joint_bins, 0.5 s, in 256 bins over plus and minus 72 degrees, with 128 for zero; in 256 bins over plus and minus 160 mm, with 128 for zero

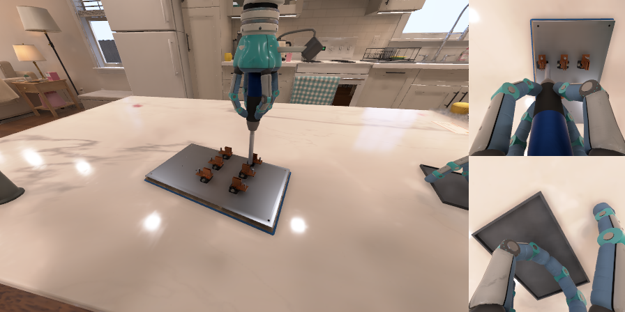R joints 30 62 -28 81 68 -88 -156, 459 -500 15, 0 0 -100, -98 19 0, 0, tips 0 -5 110, 75 0 122, 0 5 110, -76 0 122. L joints 91 18 -74 69 -90 88 -88, 492 -7 157, -1 -1 -100, -91 -40 1, 23, tips 0 20 121, 17 0 121, 0 -17 121, -20 0 122. Torso joints 411. Base. Camera 165 7 262, 83 7 -56, 8 -100 0

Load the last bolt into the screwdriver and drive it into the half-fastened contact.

129 129 134 135 133 118 160 0 128 128 128 128 128 128 128 128 128 128 128 128 128 128 128 128 128 128 128 18 128 128 128 128 128 128 128 128 128 128 128 128 128 128 128 128
